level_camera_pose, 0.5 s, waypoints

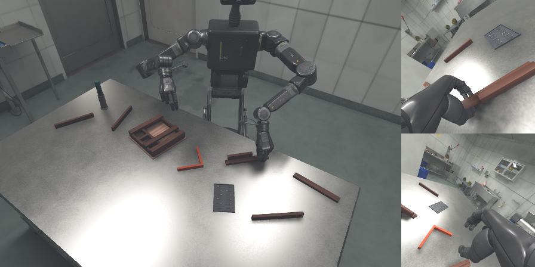R -121 789 1048, 15 95 -28, 11 -30 -95, 43, tips 15 18 124, 24 76 125, 6 76 125, -10 40 66, -22 39 59. L 306 1025 935, 0 100 0, -15 0 99, 22, tips 15 -30 124, 24 -66 125, 7 -67 125, -10 -41 56, -21 -41 51. Base. Camera 1059, 0 68 73, 100 -1 0
R470697512515595472511470405043t500500500i500500500m500500500r500500500l500500500 L577756484500600500485500599022t500500500i500500500m500500500r500500500l500500500 B500500500

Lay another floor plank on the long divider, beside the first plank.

R482699501548585478503473404044t500499500 L575732483496600500486500599007t503471488i498516495m499515494r499498499l500499500
